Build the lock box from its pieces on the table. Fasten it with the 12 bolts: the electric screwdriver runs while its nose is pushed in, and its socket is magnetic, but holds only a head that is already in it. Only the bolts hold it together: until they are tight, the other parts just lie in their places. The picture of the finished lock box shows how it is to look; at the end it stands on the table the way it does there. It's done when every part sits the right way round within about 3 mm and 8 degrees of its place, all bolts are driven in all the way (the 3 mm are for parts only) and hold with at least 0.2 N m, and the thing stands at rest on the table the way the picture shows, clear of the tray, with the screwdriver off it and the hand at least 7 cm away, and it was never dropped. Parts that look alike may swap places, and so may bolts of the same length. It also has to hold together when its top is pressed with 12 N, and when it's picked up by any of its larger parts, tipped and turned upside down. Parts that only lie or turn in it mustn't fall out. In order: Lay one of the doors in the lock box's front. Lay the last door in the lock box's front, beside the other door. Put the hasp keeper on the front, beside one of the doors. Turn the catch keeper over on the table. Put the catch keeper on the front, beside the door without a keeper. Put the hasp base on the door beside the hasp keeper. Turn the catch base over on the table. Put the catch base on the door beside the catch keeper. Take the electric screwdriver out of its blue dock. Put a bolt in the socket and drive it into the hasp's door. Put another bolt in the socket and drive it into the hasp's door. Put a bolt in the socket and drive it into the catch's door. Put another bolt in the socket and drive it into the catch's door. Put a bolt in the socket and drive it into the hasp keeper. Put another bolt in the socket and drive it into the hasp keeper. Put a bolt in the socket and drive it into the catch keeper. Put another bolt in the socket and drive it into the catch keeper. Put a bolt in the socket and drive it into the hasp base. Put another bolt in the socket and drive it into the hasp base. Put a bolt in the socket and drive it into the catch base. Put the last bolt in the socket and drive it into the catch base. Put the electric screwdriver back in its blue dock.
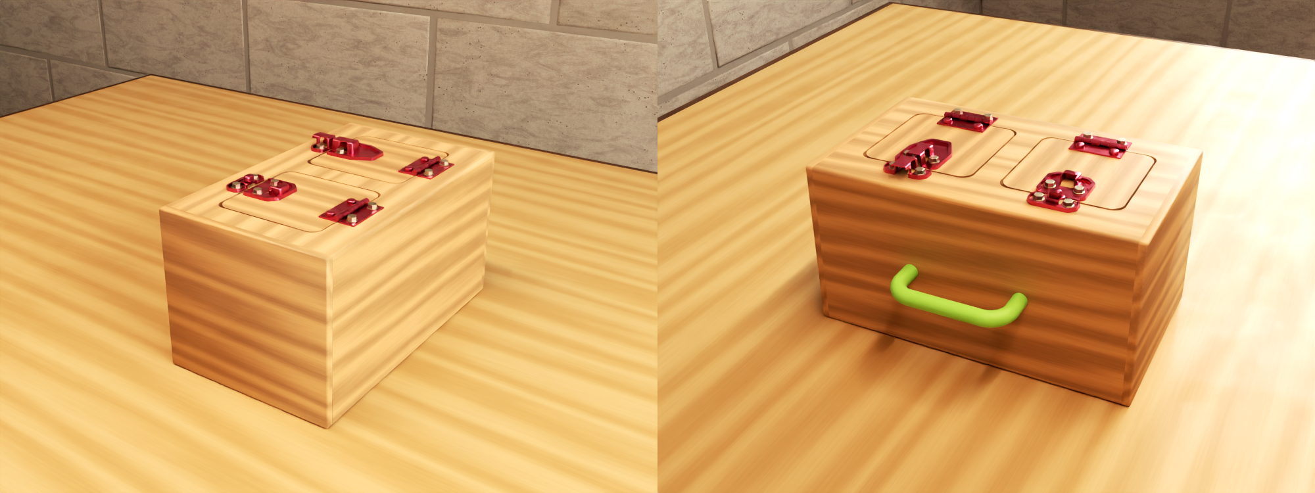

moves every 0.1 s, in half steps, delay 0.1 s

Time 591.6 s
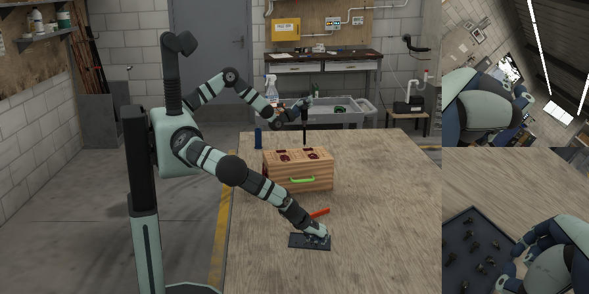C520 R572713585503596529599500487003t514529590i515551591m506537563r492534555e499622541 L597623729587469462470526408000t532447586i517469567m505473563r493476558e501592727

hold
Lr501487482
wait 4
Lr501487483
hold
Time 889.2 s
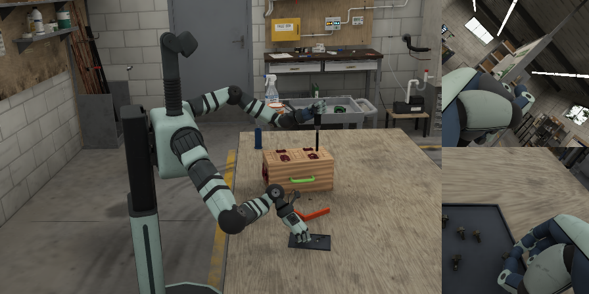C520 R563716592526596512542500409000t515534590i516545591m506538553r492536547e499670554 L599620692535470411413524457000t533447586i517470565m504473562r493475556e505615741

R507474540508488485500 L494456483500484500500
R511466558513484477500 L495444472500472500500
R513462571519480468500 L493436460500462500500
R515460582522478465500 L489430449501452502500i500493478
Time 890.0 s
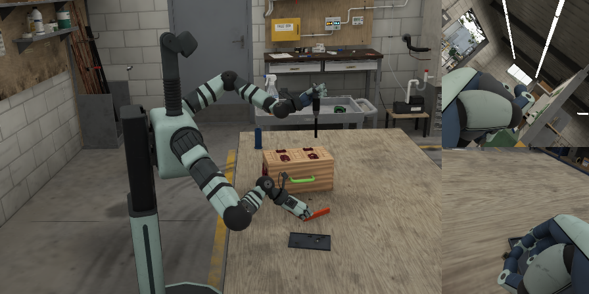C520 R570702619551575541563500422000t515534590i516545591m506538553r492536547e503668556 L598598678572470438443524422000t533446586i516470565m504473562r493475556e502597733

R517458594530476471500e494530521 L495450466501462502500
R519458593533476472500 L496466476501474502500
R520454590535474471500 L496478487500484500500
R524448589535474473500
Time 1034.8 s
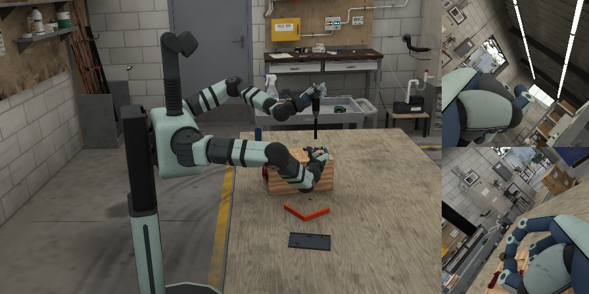C520 R587661675474490596596510527000t515534590i521543591m505538553r492536547e535628583 L597597668581470450456524414000t533446586i517470564m505472561r492474556e507602725

R496498499480492511500 L494522500500506500500
R497496499478490510500 L494510502
R496496499478490510500
R496496499480490509500 L496500501
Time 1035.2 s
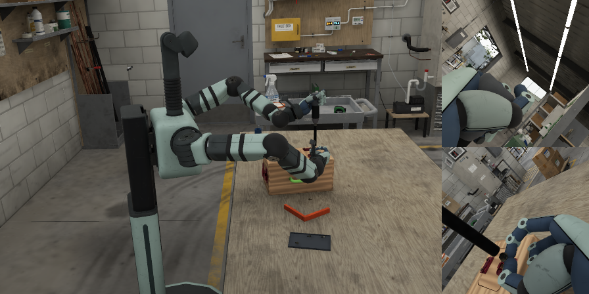C520 R587661674467503594592523531000t515534590i521543591m505538553r492536547e534618583 L596604667578470445451524416000t533446586i517470564m505472561r492474556e507601725

R496496499482490508500
R497496499484490508500
R498498501487492506500
R498498501491494503500
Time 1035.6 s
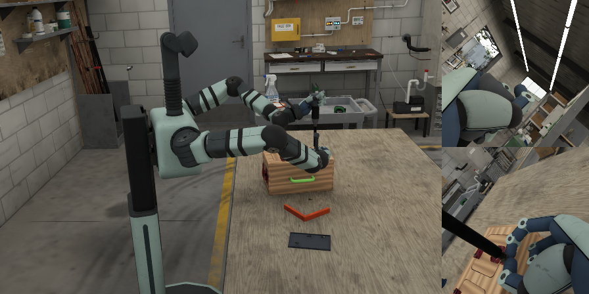C520 R586661673460512591588533534000t515534590i521543591m505538553r492536547e534613584 L596604667578470445451524416000t533446586i517470564m505472561r492474556e507601725

hold
R496498501498500501500
hold
hold
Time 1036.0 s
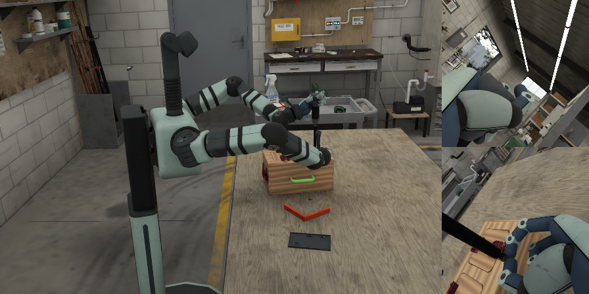C520 R586661673458514590587536534000t515534590i521543591m505538553r492536547e534612585 L596604667578470445451524416000t533446586i517470564m505472561r492474556e507601725

hold
hold
hold
hold
Lm500489484
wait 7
Li500493478
hold
hold
hold
hold
Lr500489486
hold
hold
Lr501489486
hold
Li501493478
hold
hold
Lm501489484
hold
hold
hold
R496498501502500499500
R496498501508504499500
R498498501515508499500
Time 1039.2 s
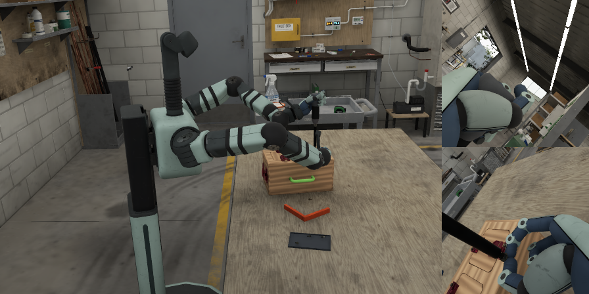C520 R586661673459513590587535535000t515534590i521543591m505538553r492536547e534613584 L596604667578470445451524416000t533446586i516470564m505472561r492474556e507601725

R496498501519508500500
R496494501519508500500
R496496501520508502500
R495494504519508500500 Lr502489486
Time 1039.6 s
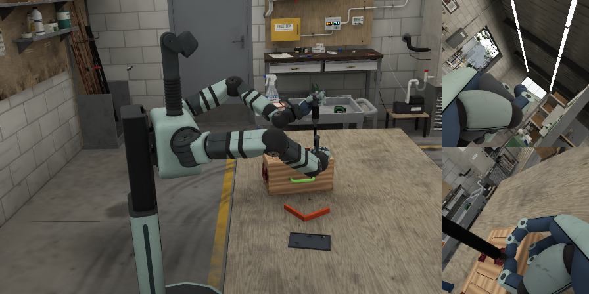C520 R587661673465501594589531533000t515534590i521543591m505538553r492536547e534619582 L596604667578470445451524416000t533446586i517470564m505472561r492474556e507601725

hold
R497492503
hold
R496494501
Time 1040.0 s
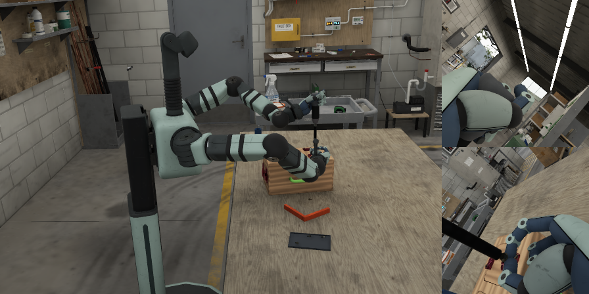C520 R586660674467495594590529533000t515534590i521543591m505538553r492536547e534621582 L596604667578470445451524416000t533446586i517470564m505472561r493474556e507601725

R496494501
R497494503
R497494505
R497494505500500500500
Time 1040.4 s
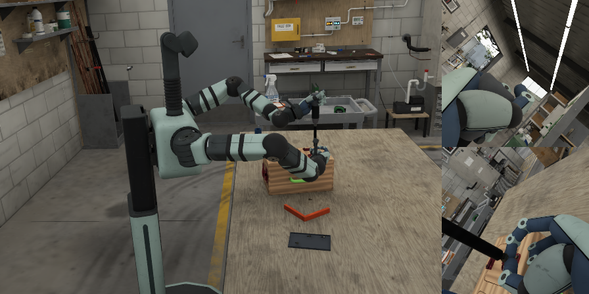C520 R586660674467495594590529533000t515534590i521543591m505538553r492536547e534621582 L596604667578470445451524416000t533446586i517470564m505472561r493474556e507602725

R497494503498500501500
R497494503496500499500
R497494503492500501500
R497494503487500500500
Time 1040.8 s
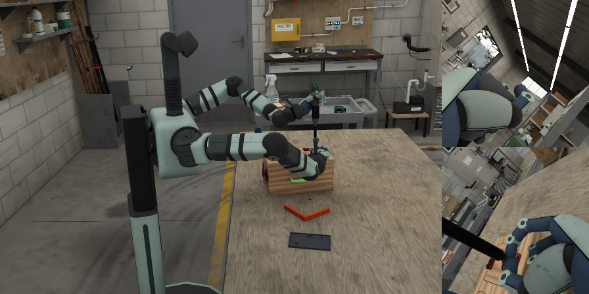C520 R586660675467497594590530532000t515534590i521543591m505538553r492536547e534619582 L596604667578470445451524416000t533446586i517470564m505472561r493474556e507601725

R496492501484500501500
R495492497481500500500
R496492495481500500500
R496494495482500502500
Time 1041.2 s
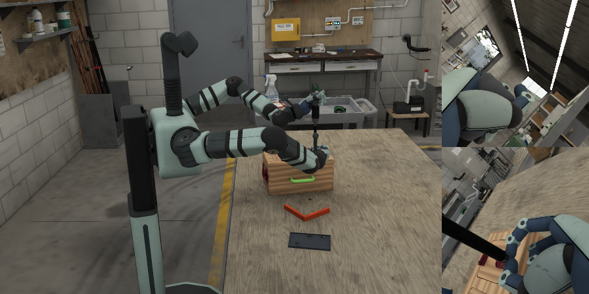C520 R586659674467508594590534528000t515534590i521543591m505538553r492536547e533612583 L596603667578470445451524416000t533446586i517470564m505472561r493474556e507602725

R497494497 Lr501489486
R497494499 Lm500489484
R497494499
R497492499499500498500
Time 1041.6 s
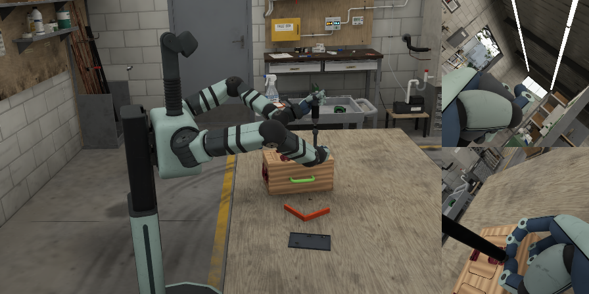C520 R586659674467513594589537526000t515534590i521543591m505538553r492536547e532610583 L596603667578470445451523416000t533446586i517470564m505472561r493474556e507602725

hold
R498494501 L495502504
hold
hold
hold
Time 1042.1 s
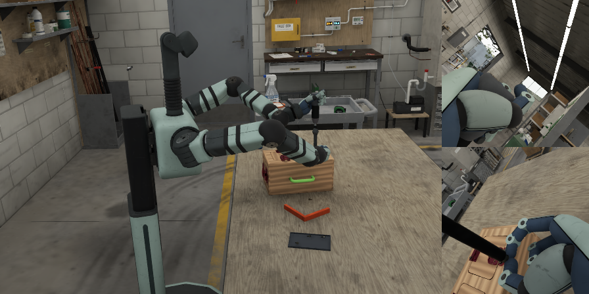C520 R586659674467513593589537526000t515534590i521543591m505538553r492536547e532609583 L596603667578470446451523416000t533446586i516470564m505472561r493474556e507602725

Li500493478
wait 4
R496496501
R496498501
R496502499
R497502499
R498502501
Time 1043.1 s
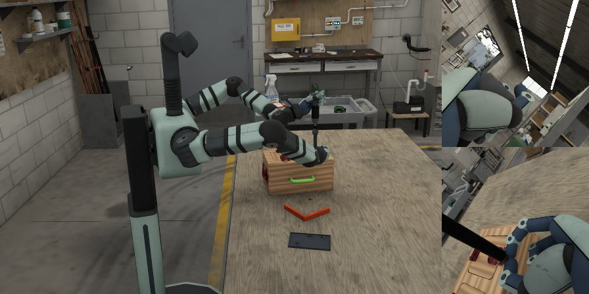C520 R586660674467513594589536526000t515534590i521543591m505538553r492536547e533610583 L596603667578470446451523416000t533446586i516470564m505472561r493474556e507602725

R498502501
hold
R496500499
hold
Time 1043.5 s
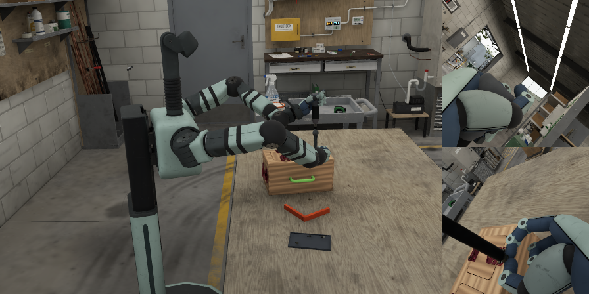C520 R586660674467513594589536526000t515534590i521543591m505538553r492536547e533610583 L596604667578470445451524416000t533446586i516470564m505472561r493474556e507602725

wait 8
Lr500489486
hold
Li501493478
hold
hold
Lr501489486
hold
hold
hold
hold
hold
hold
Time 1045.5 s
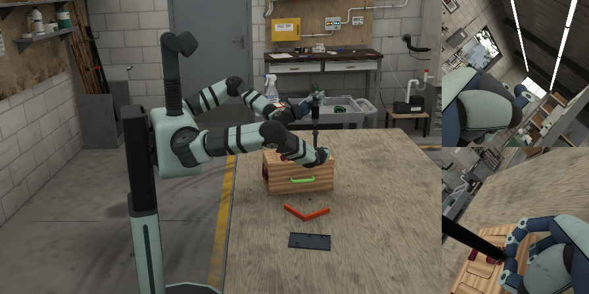C520 R586661674467513593589537526000t515534590i521543591m505538553r492536547e533610583 L596604667578470445451524416000t533446586i517470564m504472561r493474556e507601725

hold
hold
hold
hold
hold
hold
Lr502489486
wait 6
R496498501502500499500
R496498501508498499500
R497496499514496497500
R497494497518496496500
R496494499518496496500
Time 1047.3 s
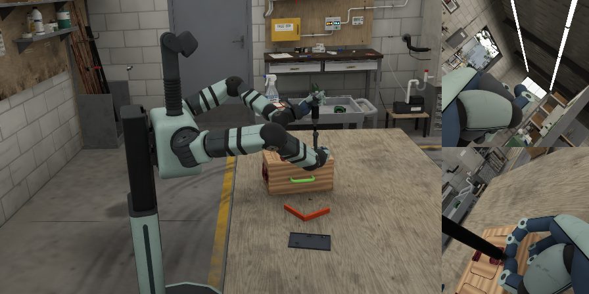C520 R586660673466507594589534530000t515534590i521543591m505538553r492536547e533615582 L596604667578470445451524416000t533446586i517470564m504472561r493474556e507601725

R496492501
R497490503504496499500
R497490503502488499500 Lr501489485
R499492503501480497500
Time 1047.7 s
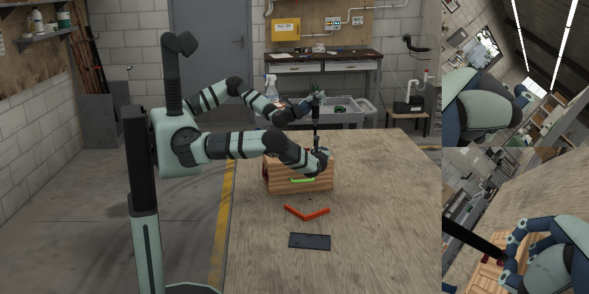C520 R586660673463502593588531535000t515534590i521543591m505538553r492536547e534618583 L596603667578470445451524416000t533446586i517470564m505472561r493474556e507601725

R499494503499482498500
R499494504499490498500
R497492505499500498500
R495492504500510500500
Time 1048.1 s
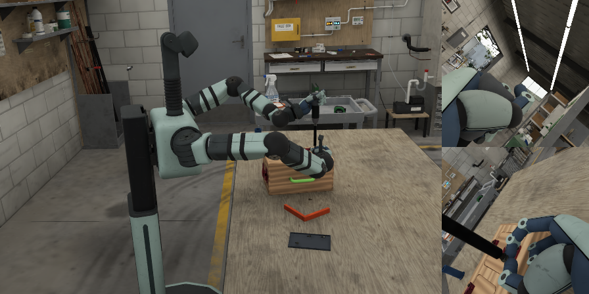C520 R586660674453502588584530544000t515534590i521543591m505538553r492536547e535620585 L596603667578470445451524416000t533446586i517470564m505472561r493474556e507601725

R494492502499520503500
R494494502494524502500 Li500493478
R494494502491526503500
R494494502487524504500
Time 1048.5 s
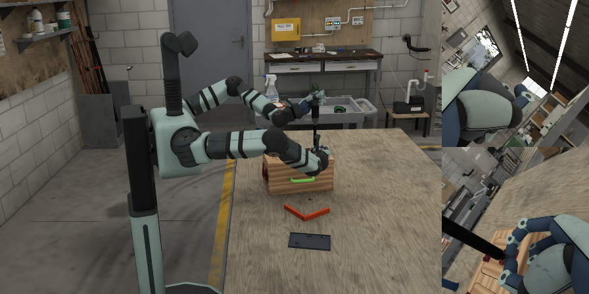C520 R586659674466504594589533531000t515534590i521543591m505538553r492536547e533614582 L596603667578470445451524416000t533446586i516470564m505472561r493474556e507601725

R496494499484518503500
R495492497482510502500
R495492497480498503500
R497492499484488503500
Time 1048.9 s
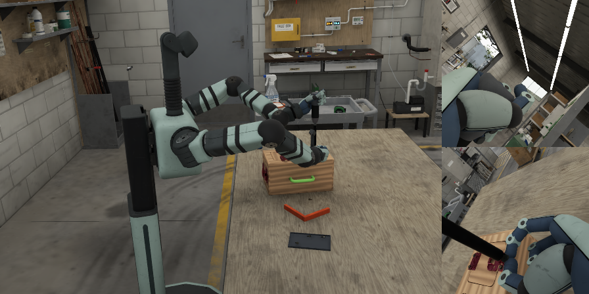C520 R586659674476514596591538517000t515534590i521543590m505538553r492536547e531606582 L596603667578470445451524416000t533446586i516470564m505472561r493474556e507601725

R500494500491480503500
R502494499496474501500
R502496499499474498500i497495497 Lm501490483
R499496498499476498500
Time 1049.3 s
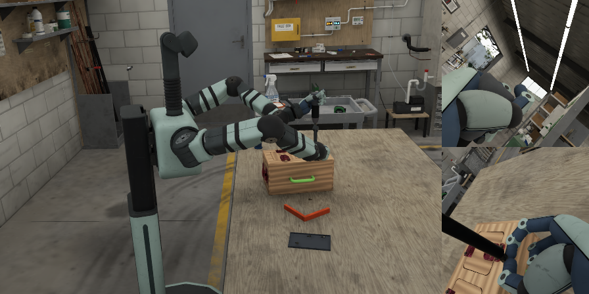C520 R586659673461519590587541528000t516534590i520541589m505538553r492536547e532608585 L596603667578470445451524416000t533446586i516470564m505472561r493474556e507602725

Rt500505497i497497499
Rt500506497
R496496501500502500500i498496498 L494496502
Rt501507497i500495497 L496498501
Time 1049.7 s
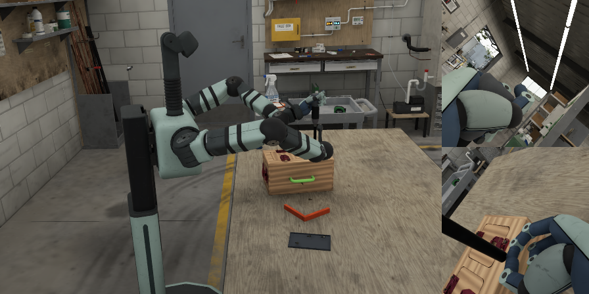C520 R586659673454520587584540535000t514535589i517542590m505538553r492536547e533609586 L596604667578470445451524416000t533446586i516470564m505472561r493474555e507601725

Ri501494497
R496500501
Li501493478
Rt502507496
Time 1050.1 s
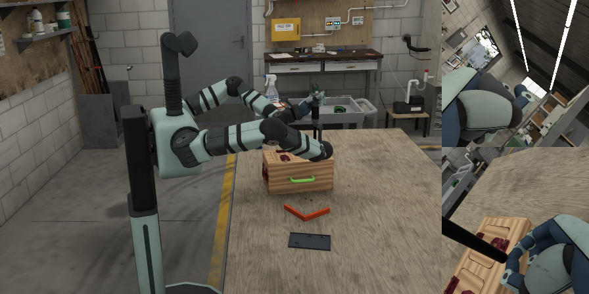C520 R586658673455519587585540535000t514536590i516542591m505538553r492536547e533609586 L596604667578470445451524417000t533446586i516470564m505472561r493474555e507601725

hold
hold
Ri501493496 Lr501489486
hold
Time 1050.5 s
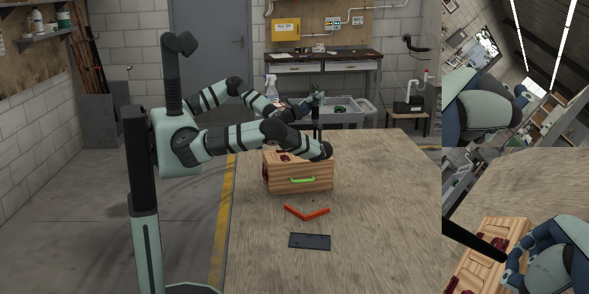C520 R586658673455519587585540535000t514536590i516542591m505538553r492536547e533609585 L596604667578470445451524417000t533446586i517470564m505472561r493474555e507601725

Lm500489484
Ri500494496
hold
hold
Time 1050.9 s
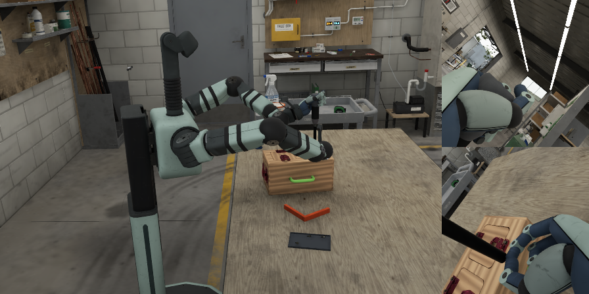C520 R586658673455519587585540535000t514536590i517541591m505538553r492536547e533609585 L596604667578470445451524417000t533446586i517470564m504472561r492474555e507601725

hold
hold
hold
hold
hold
hold
Lm501489484
hold
hold
hold
hold
hold
hold
hold
hold
hold
hold
hold
hold
hold
hold
hold
hold
hold
Lm500489484
hold
hold
hold
hold
hold
hold
hold
hold
Li500493478
hold
hold
Lt496490494
hold
hold
hold
hold
hold
Lm501489484
hold
hold
Li501493478
hold
hold
hold
hold
Lr500489487
hold
hold
hold
hold
hold
hold
Lr501489486
hold
Lm500489485
hold
hold
hold
hold
hold
hold
Lt495490494
hold
Lm501489484r502489486
hold
hold
hold
hold
hold
hold
Lt496490494
hold
hold
hold
hold
hold
hold
hold
hold
Lm500490484
hold
hold
hold
hold
hold
hold
hold
hold
hold
hold
Lm501490483
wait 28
Lm501489484
hold
hold
Lr501489485
hold
hold
Li500493478
Lm500490484
hold
hold
hold
hold
hold
hold
hold
hold
hold
L497496503i501493478
Rt501504498i500497498m500500502r500499502 L497490503
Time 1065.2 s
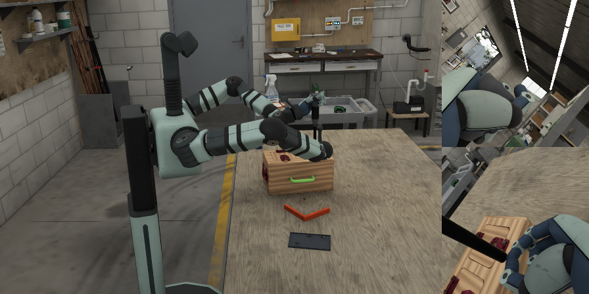C520 R586658673455519587585540535000t514536590i517541591m505538553r492536547e533609586 L596604667578470445451524417000t533446586i516470564m504472561r492474555e507601725

Rt501498499i499503499m500500505r500498505 L496482501
Rt501494500i499508500m500499509r500498506 L496472501
Rt501493501i499508501m500499507r500498506 L496462501
Rt500495501r500500504 L495450504
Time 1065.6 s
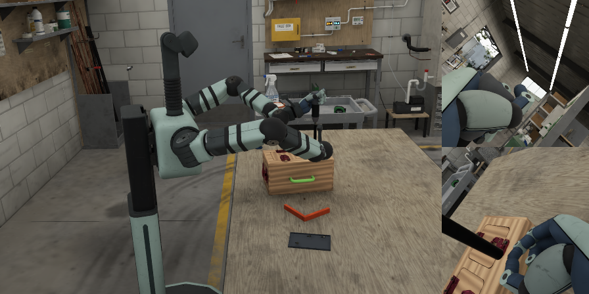C520 R586658673455519587585540535000t514534590i516544590m505537558r492534551e533609586 L596601667578470445451524416000t533446586i517470564m504472561r492474555e506601726

Rm500500502 L493444504
Rt500499500 L494448502501500502500
L496456501
L498470501
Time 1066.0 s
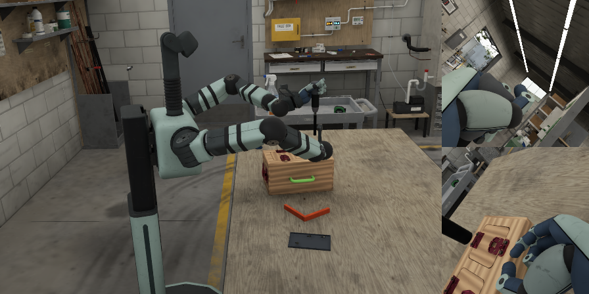C520 R586658673455519587585540535002t514529591i515550592m505536562r492534555e533609586 L596590667578470445451524416000t533446586i517470564m504472561r492474555e505600729

L496480501r502489486
L496488501
hold
hold
